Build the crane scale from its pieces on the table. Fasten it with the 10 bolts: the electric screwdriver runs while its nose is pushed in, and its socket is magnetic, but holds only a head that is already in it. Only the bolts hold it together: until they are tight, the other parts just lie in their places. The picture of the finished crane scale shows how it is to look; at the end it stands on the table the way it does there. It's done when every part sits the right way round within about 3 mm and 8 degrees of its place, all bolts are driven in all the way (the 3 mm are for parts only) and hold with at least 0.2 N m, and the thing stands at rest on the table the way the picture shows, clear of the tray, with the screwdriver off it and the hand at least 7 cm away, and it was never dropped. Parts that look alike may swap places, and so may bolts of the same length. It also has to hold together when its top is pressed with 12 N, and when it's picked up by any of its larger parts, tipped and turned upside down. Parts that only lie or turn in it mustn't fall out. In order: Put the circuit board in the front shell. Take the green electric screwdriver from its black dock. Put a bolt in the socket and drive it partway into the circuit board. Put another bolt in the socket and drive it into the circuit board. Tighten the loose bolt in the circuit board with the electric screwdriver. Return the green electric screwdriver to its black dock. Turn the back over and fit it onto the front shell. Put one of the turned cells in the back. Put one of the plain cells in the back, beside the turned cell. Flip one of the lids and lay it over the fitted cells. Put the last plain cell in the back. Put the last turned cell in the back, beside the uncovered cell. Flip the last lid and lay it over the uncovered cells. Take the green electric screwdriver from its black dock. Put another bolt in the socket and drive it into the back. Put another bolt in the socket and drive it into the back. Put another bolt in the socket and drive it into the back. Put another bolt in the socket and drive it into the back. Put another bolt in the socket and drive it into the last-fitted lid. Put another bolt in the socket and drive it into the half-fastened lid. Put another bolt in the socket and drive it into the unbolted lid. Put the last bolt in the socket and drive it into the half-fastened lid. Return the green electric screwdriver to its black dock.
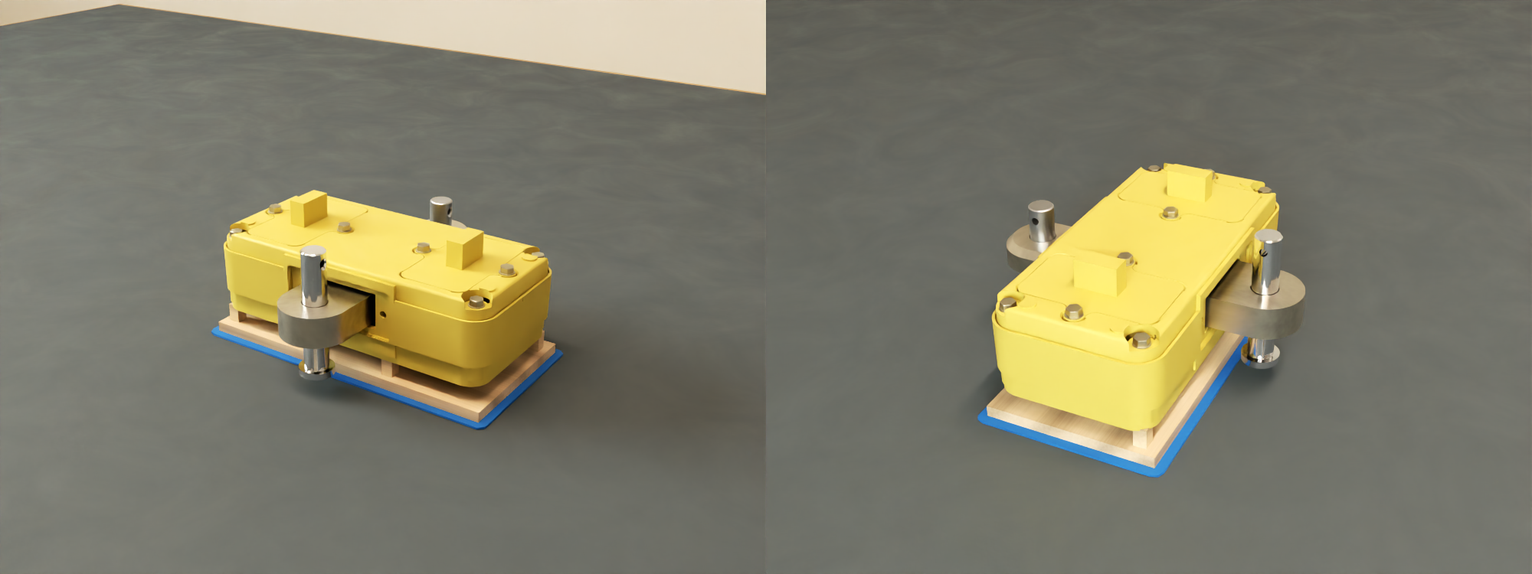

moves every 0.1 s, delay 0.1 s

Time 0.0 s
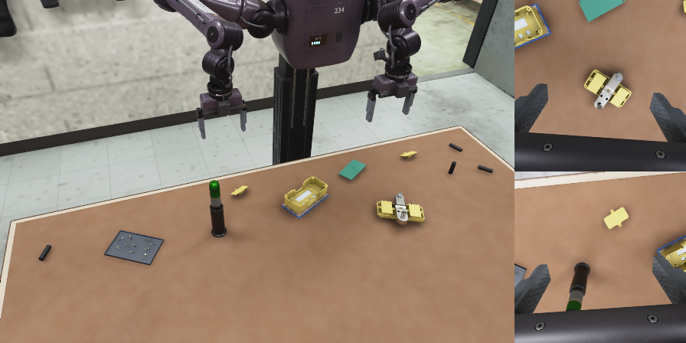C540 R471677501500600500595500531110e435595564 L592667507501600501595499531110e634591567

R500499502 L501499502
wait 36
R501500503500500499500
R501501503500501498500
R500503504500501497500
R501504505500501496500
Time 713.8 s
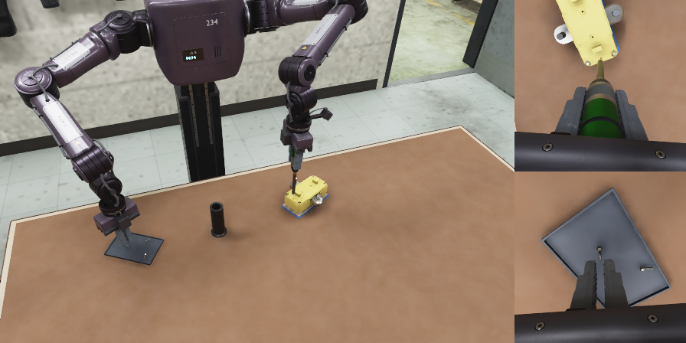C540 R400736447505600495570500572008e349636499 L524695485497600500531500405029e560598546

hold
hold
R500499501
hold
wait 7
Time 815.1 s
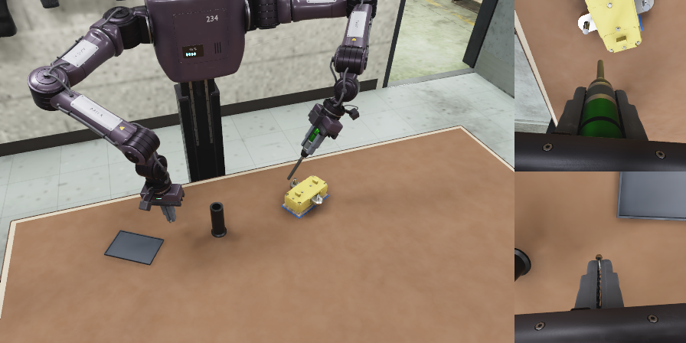C540 R434729465511599505401511508002e363631489 L533692500451586485530501405029e578611583

R531492523496463495500 L493503500495500515500
R532492522495464495500 L493504500495499516500
R532492520495464495500e522494490 L493505501495500516500
R532492519495463495500 L494505501495500515500e500510502
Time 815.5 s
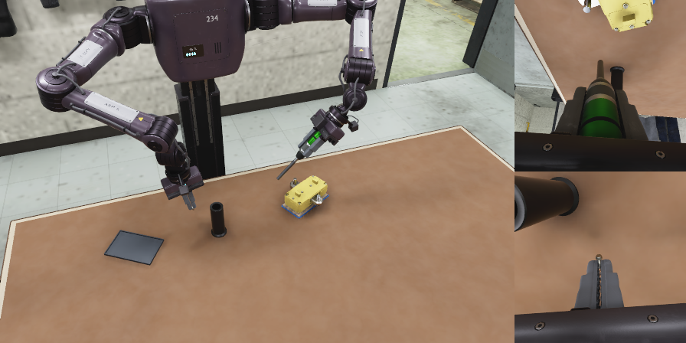C540 R448726475515599505413516453002e370630486 L530694499432570479530501405029e578616587

R534493517494463495500 L493505501495500514500
R535493515494464495500 L492503500495500513500
R535495512493464495500 L491505501496499511500
R536497510493464495500e534493495 L491505499497499508500
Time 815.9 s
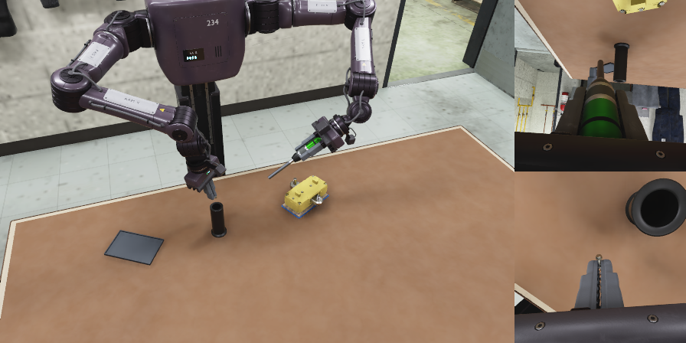C540 R463723482519598506454514413002e381628482 L528697499418552475530501405029e578620588

R535497508493464495500 L491505499498500505500
R535497507493464494500 L490505499
R531498507494469495500 L491505498500500501500
R529494506495477496500 L491503498
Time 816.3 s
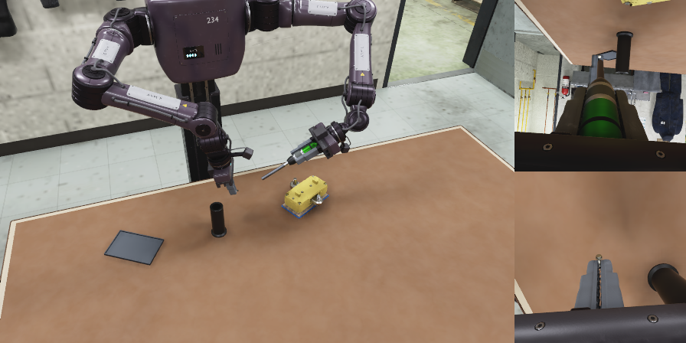C540 R480722486522597507508506400002e395625480 L524700499414544473530500405029e578622586

R523493506497486498500 L493501499
R515493505 L496500501
R507495503
R502497501
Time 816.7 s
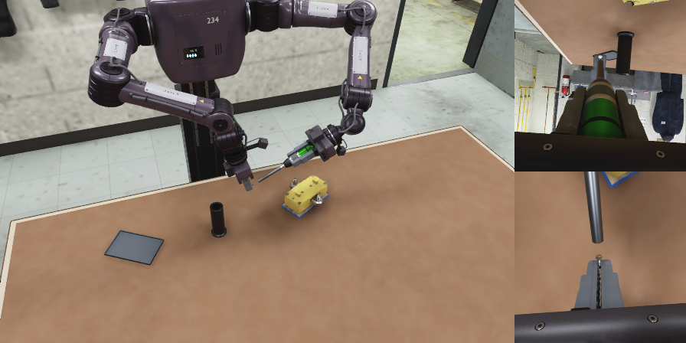C540 R490720488523597508531501405002e405624481 L522701498414543473530501405029e578623584

hold
hold
hold
hold
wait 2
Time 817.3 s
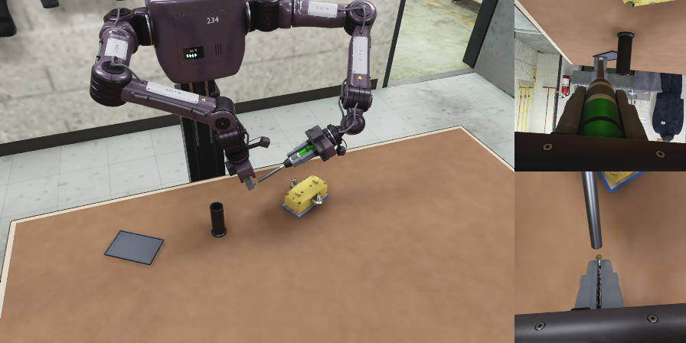C540 R491720488524597508531501405002e405623481 L522701498414544473530501405029e578623584

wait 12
L497500499
L495502499
L494503499
L495503499
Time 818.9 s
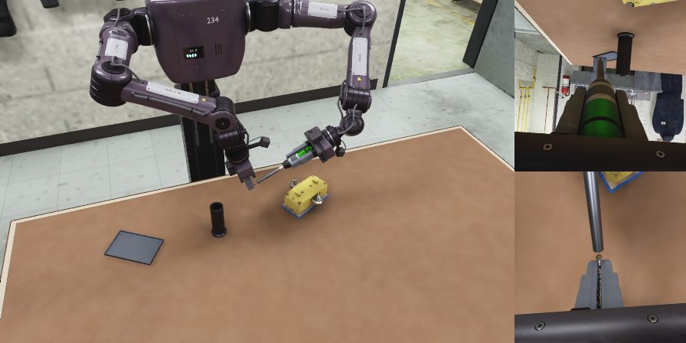C540 R491720488524597508531501405002e405623481 L521702497414544473530501405029e578623583

hold
hold
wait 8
L498499501
L496499501
